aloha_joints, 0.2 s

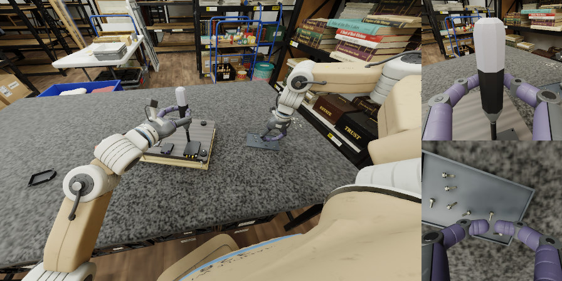R joints 118 69 -127 97 -73 3 -129, 366 -509 781, 7 -4 -100, -41 -91 1, 5, tips 0 -11 130, 0 11 131. L joints 40 -10 -35 95 -29 -39 121, 499 -157 988, 57 -81 -12, -82 -57 1, 25, tips 0 21 145, 0 -21 146. Torso joints 385. Base. Head -29 46. Camera 105 -43 1255, 61 -34 -72, -49 -87 0
[0.699, -0.172, -0.616, 1.658, -0.498, -0.677, 2.114, 0.20, 0.000, 0.021, 0.145, 0.000, -0.021, 0.146, 2.067, 1.204, -2.219, 1.696, -1.275, 0.048, -2.256, 0.04, 0.000, -0.011, 0.130, 0.000, 0.011, 0.131, 0.385, 0.000, 0.000, 0.000, -0.513, 0.796]

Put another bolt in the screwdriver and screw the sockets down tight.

[0.696, -0.171, -0.617, 1.658, -0.496, -0.674, 2.112, 0.08, 0.000, -0.008, 0.131, 0.000, 0.023, 0.118, 2.067, 1.205, -2.220, 1.696, -1.274, 0.048, -2.256, 0.04, 0.000, -0.011, 0.130, 0.000, 0.010, 0.131, 0.385, 0.000, 0.000, 0.000, -0.512, 0.796]
